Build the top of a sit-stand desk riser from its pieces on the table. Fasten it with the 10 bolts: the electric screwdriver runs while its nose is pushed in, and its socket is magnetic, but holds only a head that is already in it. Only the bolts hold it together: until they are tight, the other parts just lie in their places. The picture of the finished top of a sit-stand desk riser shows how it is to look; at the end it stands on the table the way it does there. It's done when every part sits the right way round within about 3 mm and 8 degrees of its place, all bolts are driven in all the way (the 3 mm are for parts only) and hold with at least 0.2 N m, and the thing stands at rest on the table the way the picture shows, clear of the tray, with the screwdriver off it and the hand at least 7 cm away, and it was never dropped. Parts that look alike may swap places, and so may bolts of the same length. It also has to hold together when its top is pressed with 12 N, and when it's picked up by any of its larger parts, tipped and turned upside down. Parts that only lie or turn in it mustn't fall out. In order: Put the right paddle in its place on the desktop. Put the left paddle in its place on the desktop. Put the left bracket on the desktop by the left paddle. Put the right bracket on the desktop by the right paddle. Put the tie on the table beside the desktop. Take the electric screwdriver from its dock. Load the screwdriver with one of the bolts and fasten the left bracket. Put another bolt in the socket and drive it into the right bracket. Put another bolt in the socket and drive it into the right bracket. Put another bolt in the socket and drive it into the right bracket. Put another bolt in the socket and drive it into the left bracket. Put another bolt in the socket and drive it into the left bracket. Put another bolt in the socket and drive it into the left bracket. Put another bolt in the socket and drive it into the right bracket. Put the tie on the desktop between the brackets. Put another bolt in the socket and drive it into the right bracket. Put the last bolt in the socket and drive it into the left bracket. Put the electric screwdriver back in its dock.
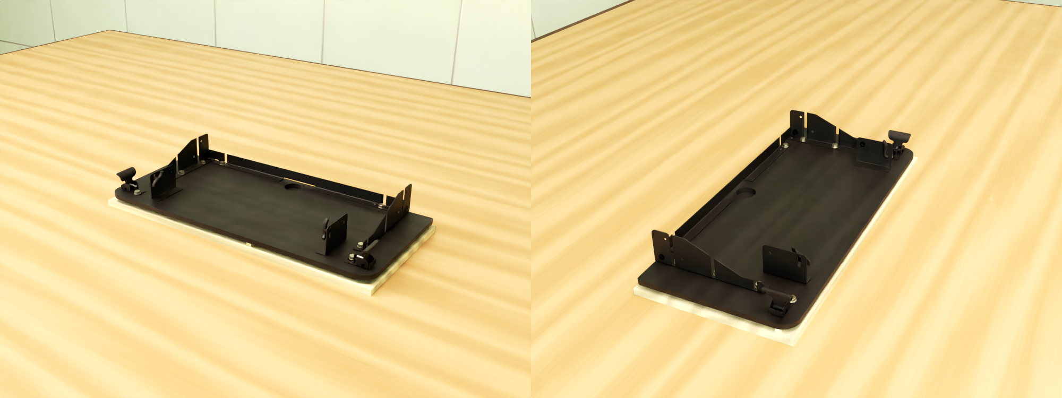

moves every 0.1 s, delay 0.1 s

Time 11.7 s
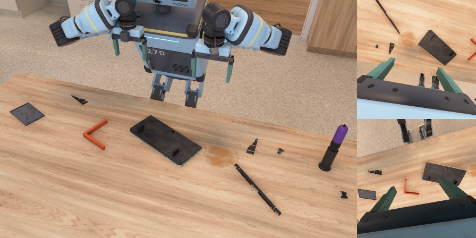C540 R453658535500600500596500471110e386639548 L531647480500600500404500529110e591627513

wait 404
B499502500
B498507500
B497512500
B496517500
B494522500
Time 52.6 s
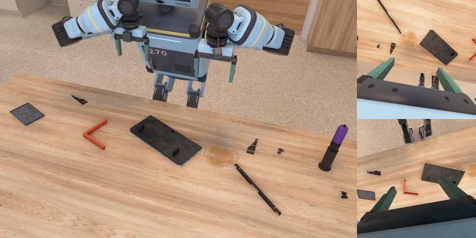C540 R457658535500600500596500471110e389639548 L534647480500600500404500529110e594627513

B493526500
B492530500
B492533500
B491534499
B491535499
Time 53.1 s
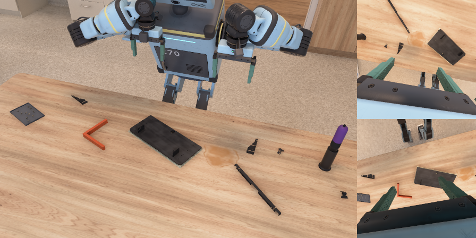C540 R474658534500600500596500471110e404639547 L551647479500600500404500529110e609627512

B491536500
B491535500
B491533500
B492531500
B493528500
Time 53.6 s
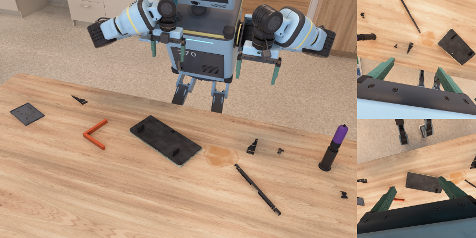C540 R493658533500600500596500471110e424639546 L571647478500600500404500529110e629627511

B493525500
B494520500
B496515500
B498510500
B499505500
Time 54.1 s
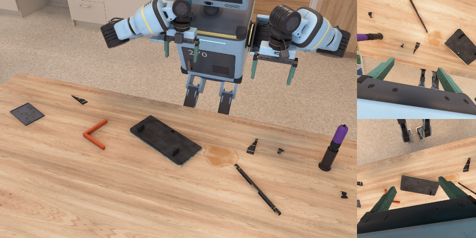C540 R505658533500600500596500471110e437639546 L583647478500600500404500529110e642627511

hold
hold
hold
hold
hold
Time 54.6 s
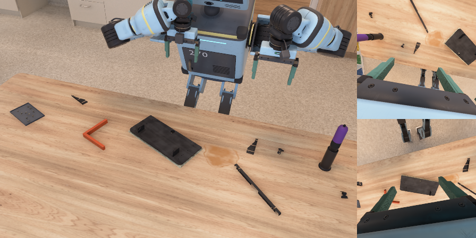C540 R506658533500600500596500471110e438639546 L583647478500600500404500529110e643627511

hold
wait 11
L500501500
L502505500500495500500e504499503
L504512500500488500497e508497506
L506519500500480500500
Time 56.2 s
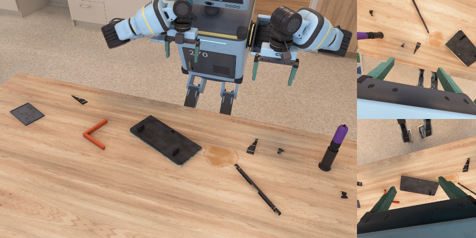C540 R506658533500600500596500471110e438639546 L584649478500600500403500524110e644627511

L508524500500474500491
L510528500500471500500
L511530500500470500488e516511508
L511530500500470500500
L510529499500470500488
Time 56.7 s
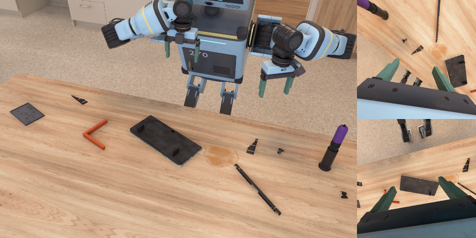C540 R506659533500600500596500471110e438639546 L589664478500600500404500473086e651631514

L510530499500469501500
L511531500500469500488
L511531501500469500500e512510507
L510531500500470500488
L511530500500470500500
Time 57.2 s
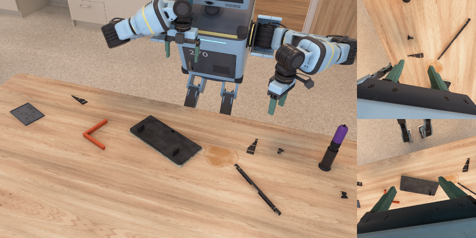C540 R506658533500600500596500471110e438638546 L594680478500600500436500424055e658638518

L511530501500469500487
L511529501499469500500
L511530500500470500490
L510531500500470500500
L510530500500469500497e507507506
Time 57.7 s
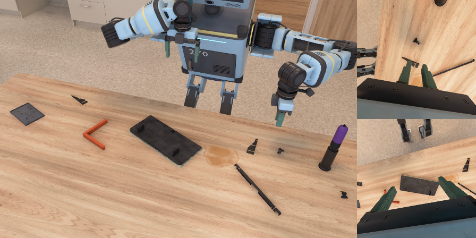C540 R506658533500600500596500471110e438638546 L600697478500600500488500401027e663645522

L511530500500469500500
L511530500499469500500
L511531500500470500500
L511530500500470500500
L510530500500470500500
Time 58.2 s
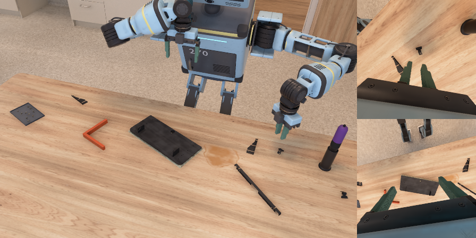C540 R506658533500600500596500471110e438638546 L606714478501600500546500411024e666650525

L510528500499471500500
L508523500499477500500
L506516500500484500500
L503508499500491500500
hold
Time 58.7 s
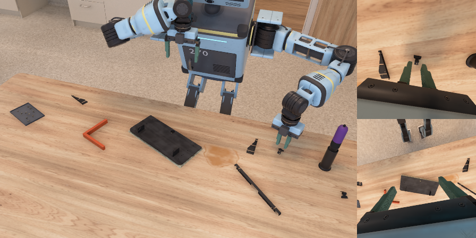C540 R506658533500600500596500471110e438638546 L611727478501600500579499439024e668654526

L500500500
hold
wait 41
L500505500
L501511500
L500513500
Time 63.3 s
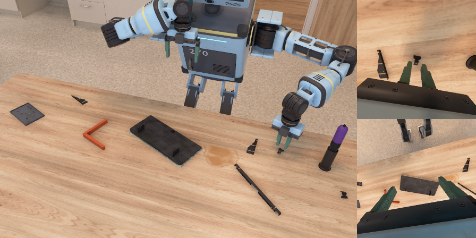C540 R506658533500600500596500471110e438638546 L611728478501600500579499439024e668654526

L500511500
L500508500
L499504499
L499502499
L500502500
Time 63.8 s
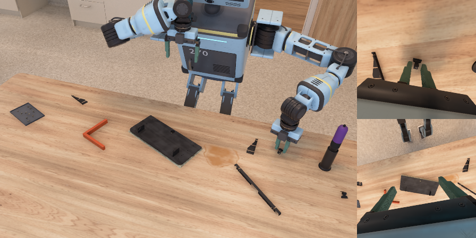C540 R506658533500600500596500471110e438638546 L611733478501600500579499439024e667656525

hold
L500501501
hold
L500501500
L500501500500501500489
hold
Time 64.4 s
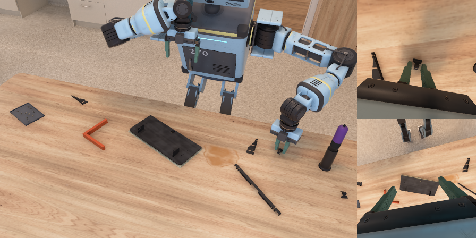C540 R506658533500600500596500471110e438638546 L611734478501600500579499439024e667656525

hold
hold
L500500500500499500487
hold
hold
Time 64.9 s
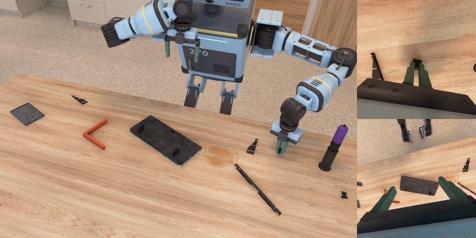C540 R506658533500600500596500471110e438638546 L611734478501600500579499439011e667656525

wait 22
R501501499499499499500 L499497500
R504506495497496496500e493500504 L498490500501499501500
R507511491494493492489e486500509 L493485502503495502500
R510518486490489487500e480507513 L480485506508487505500
R513523481486486483471 L469487510513479507500
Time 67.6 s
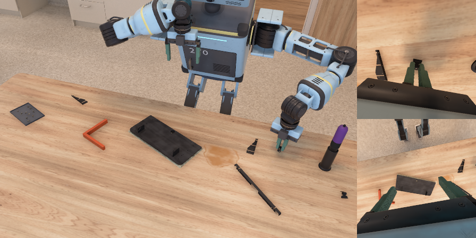C540 R508661531506600496597493476110e435638548 L609730478499600501581501442011e667654525

R514524479484485482500e479535512 L465486510515476507500
R516524479482485482477 L464486511516476506500e486499486
R517525480481485483500 L465486512517476505500
R516524481480486484478 L464485511518477504500
R515525481479487484500 L464487512519477503500
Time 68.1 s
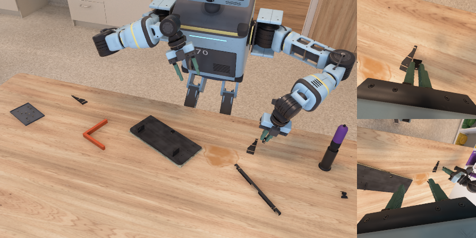C540 R516674520542587473591460510062e425655555 L591722484482595524596522485011e660654518

R515522480477488485487 L464485511520478502500
R514522480476489486500 L464485511521479501500e484500486
R514522481476490486500 L464485511521479500500
R514521482476491486500 L465484511522480499500
R512517483477493488500e503531523 L465483510523482498500
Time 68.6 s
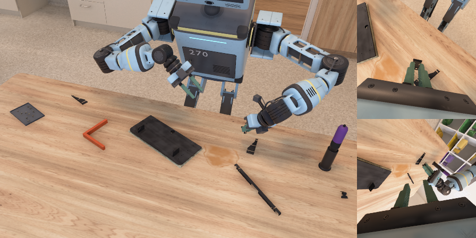C540 R524687509570556456571450549034e420681566 L571715490464580547592520535011e651656510

R508516487482496491500 L465485511524483497500
R505511491488498494500 L465484510525483496500
R503507496494499497500 L465484510525485495500
L465482510525486494500
R500500500500500500500 L466483511525487494500
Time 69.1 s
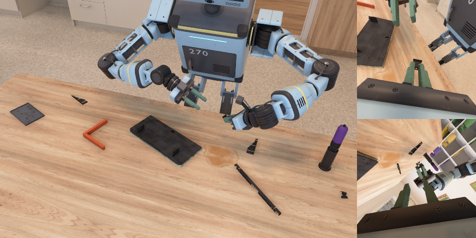C540 R528694503580531449560457568034e422692574 L551705496450557565575490566011e640657504

L469485509524490495500
L476489506519493496500
L484492504512495497500
L492496502506498498500
hold
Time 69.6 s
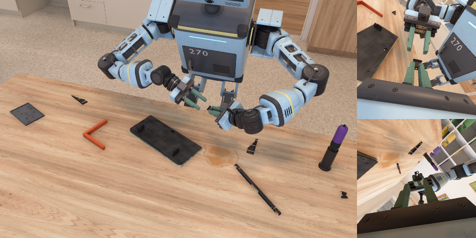C540 R528694503580531449560457568034e422692574 L536698500442535574561458568011e631661500

L500500500500500500500
hold
hold
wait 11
R502500499
R507502498
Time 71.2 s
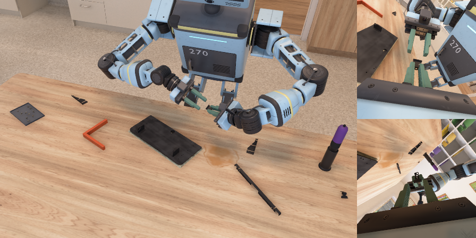C540 R528694503580531449560457568034e422692574 L536698500442535574560456567011e631661500

R509503496
R508503496
R506502497
R504502498
R503501498
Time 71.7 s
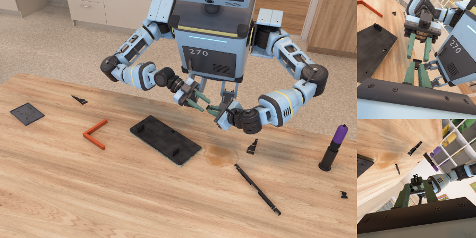C540 R532695501580531449560457568034e425694571 L536698500442535574560456567011e631661500

R502501498
R502500499
R501500500
hold
R500500500
R500500500499500500489
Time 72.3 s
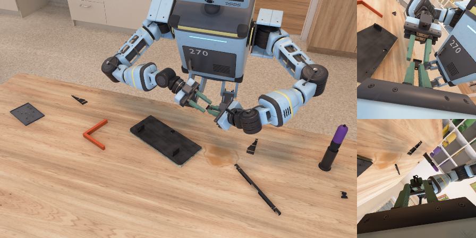C540 R533695501580531449560457568034e426695570 L536698500442535574560456567011e631661500

hold
hold
hold
R500500500500501500490
hold
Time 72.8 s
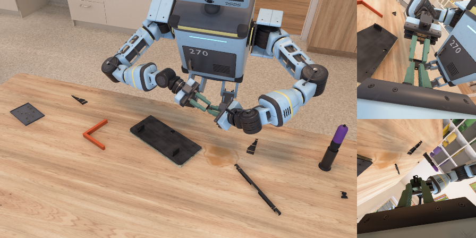C540 R533695501580531449560458568023e426695570 L536698500442535574560456567011e631661500

hold
hold
L500500500500499500500
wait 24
L500500500500500500514
L500500500500500500509
hold
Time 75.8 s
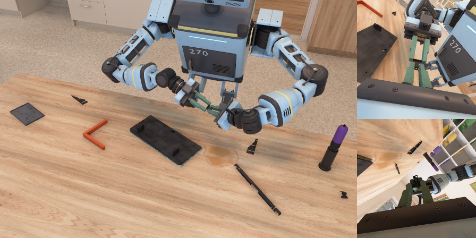C540 R533696501580531448560458568022e426696571 L536698500443534574560456567020e631661500

hold
hold
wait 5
L502499498
L506498492
L509496487
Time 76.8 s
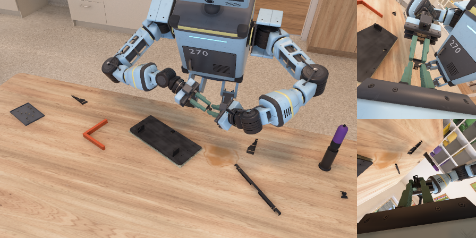C540 R533696501580531448560457568022e427696571 L536697500442535574560456567020e631661500

L510494486
L509494488
hold
R498499500502500499500
R493496500507502499500
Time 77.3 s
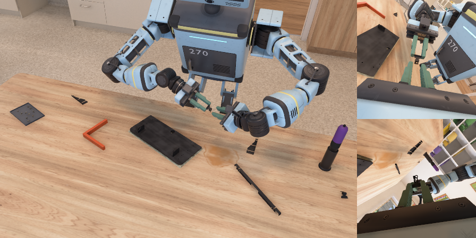C540 R533695501580531448560457567022e427696571 L540695494442534574560456567020e631660500

R487492501513505498500 L500500500
R481489501520507497500
R477488501525509497500
R475491501527511497500
R474495501527513497500
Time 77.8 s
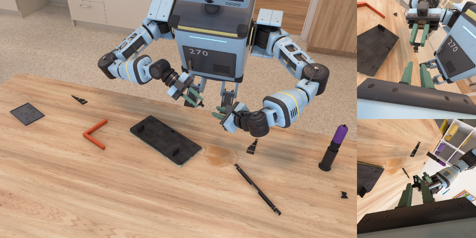C540 R524691501575545451565435541022e423690570 L540695494442534574560456567020e631660500

R474497501526514498500
R473499501526515498500
R474501502526516498500
R474502502524517499500
R474503502523518499500
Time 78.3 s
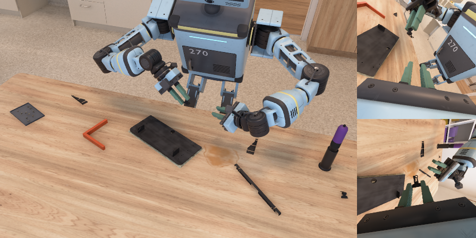C540 R509690502565564459565425485022e418683571 L540695494442534574560456567020e631660500

R473504502523519500500
R473506501523520500500
R473507501522521501500e494487501
R473508502520522501500
R472509502519523502500
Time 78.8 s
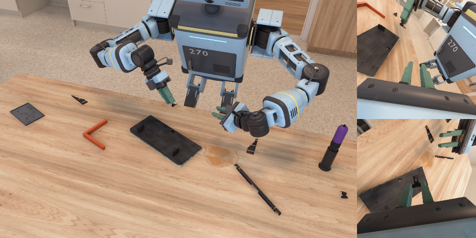C540 R494693503550580468549443434022e415676571 L540695494442534574560456567020e631660500

R472511502519523503500
R473512501518523503500
R473513501517524503500
R473514501516525504500
R472515502515525505500
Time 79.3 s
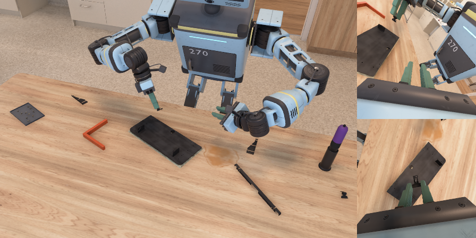C540 R479699504534592479513474404022e413672572 L540695494442534574560456567020e631660500

R472516503514526506500
R472517503513527507500
R472518503512527507500
R472521503511527508500
R472524502509526509500
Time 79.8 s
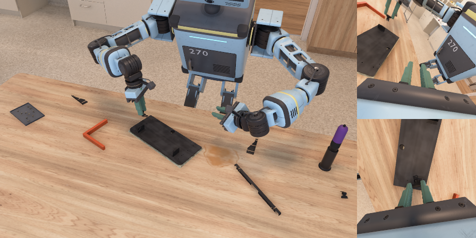C540 R463709506515599492465498407022e413672572 L540695494442535574560456567020e631660500

R474528502508525509500
R479528502506521507500
R488524501504512504500
R495517500501505502500
hold
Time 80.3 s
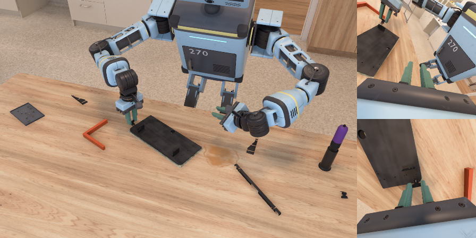C540 R453723506501600501434502425022e414675572 L540695494442535574560456567020e631660500

hold
R500499500
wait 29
R500501500
R501504500
R502507500501500501500
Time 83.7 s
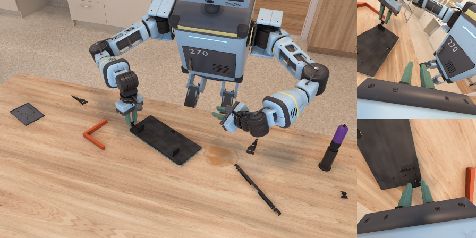C540 R452724507501600501434501425022e414676573 L540695494442534574560456567020e631660500

R502507500
R502506500
R500505501
hold
hold
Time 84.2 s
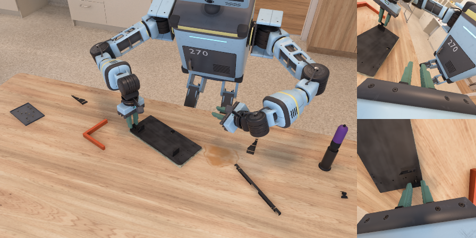C540 R453727507500600501433501425022e415677572 L540695494442534574560456567020e631660500

R500501500
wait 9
R500501500500500500515
R500501500500500500507
hold
hold
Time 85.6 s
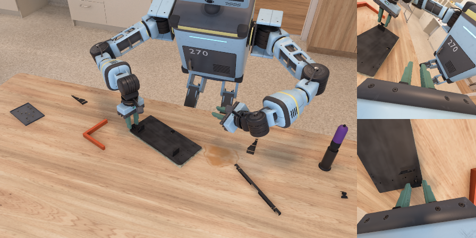C540 R453728507500600501433501425029e415677573 L540695494442534574560456567020e631660500

hold
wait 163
R500499500500500500504 L500500499
R500494500 L498497492
R500487500 L495493484
R500478500 L492489474
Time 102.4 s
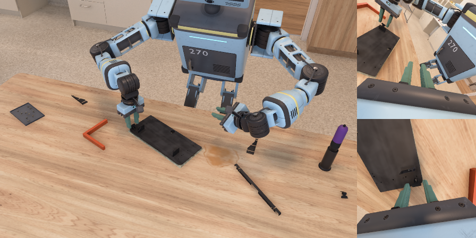C540 R453726507500600501434501425033e415677573 L540694492442534574560456567020e630660500

R500472500 L490487466
R500474499e498486496 L491487469
R500481499 L492490479
R500489500 L495494489
hold
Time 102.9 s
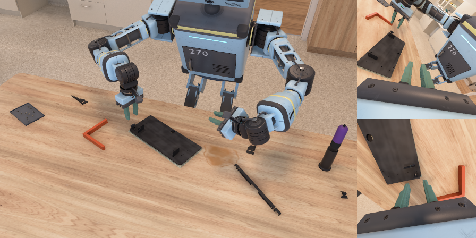C540 R453714507500600501434501425033e414671571 L535688477443534574560456567020e616658496

hold
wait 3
B501501500
B505507500
B510515500
B515522501
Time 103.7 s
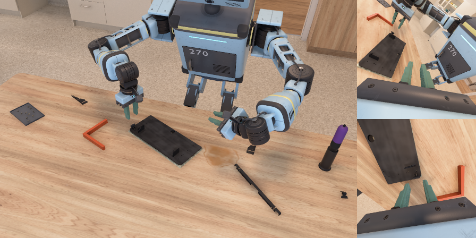C540 R453713506500600501434501425033e414671570 L536688477442535574560456567020e616658495

B518527501
B519528501
L500500500 B518526500
B515521500
B509514500
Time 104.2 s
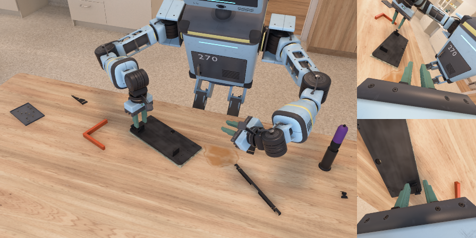C540 R465713492500600501434501425033e425671556 L547688463442534574560456567020e627658482

hold
hold
hold
hold
hold
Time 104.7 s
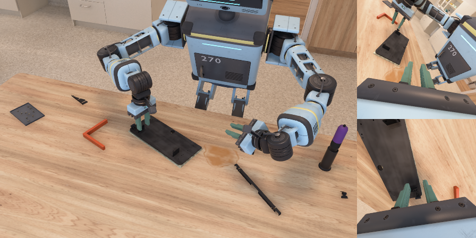C540 R467713490500600501434501425033e428671553 L549688460442535574560456567020e629658479

hold
hold
hold
hold
hold
hold
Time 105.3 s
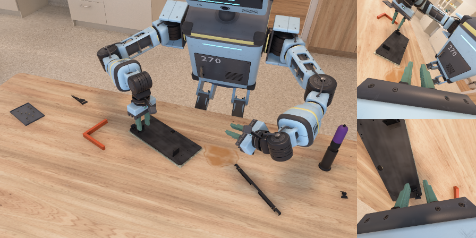C540 R467713489500600501434501425033e428671553 L549688460442535574560456567020e629658479

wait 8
Le499494499
Le498487499
Le496484499
Le495483499
Le495484499
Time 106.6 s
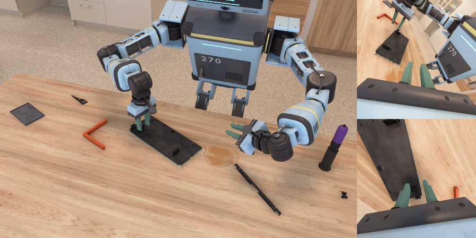C540 R467713489500600501434501425033e428671553 L549688460442534574560456567020e628654479

Le494485500
Le493485500
Le491484500
Le491487500
Le490484501
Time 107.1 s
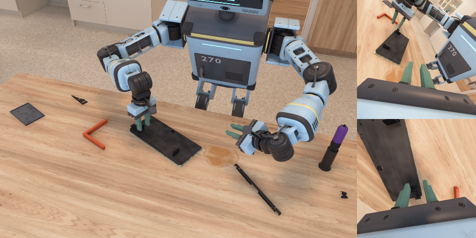C540 R467714489500600501434501425033e428671553 L550688460442534574560456567020e625645478

Le489487501
Re500502500 Le488487501
Le487488501
Re499504499 Le489490502
hold
